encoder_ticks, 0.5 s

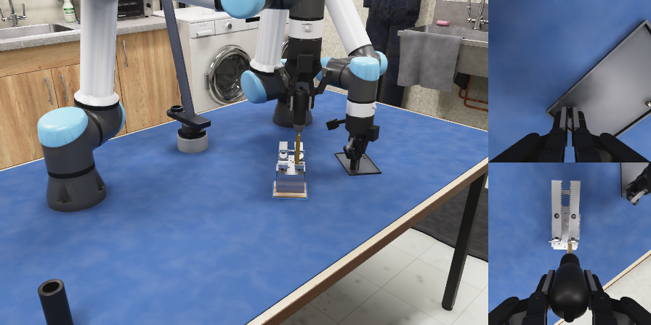R joints 33 12 89 99 89 -102, 457 4 267, -3 0 -100, 71 71 -2, 35. L joints 7 12 130 142 91 17, 472 237 32, 0 1 -100, -17 99 1, 4. Camera 1119 -760 592, -68 59 -44, 66 75 -1
2424,2179,3058,3171,3058,888,35,2127,2182,3524,3659,3078,2237,4

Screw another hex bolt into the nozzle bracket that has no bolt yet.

2423,2180,3065,3180,3057,888,0,2117,2173,3539,3664,3078,2228,5
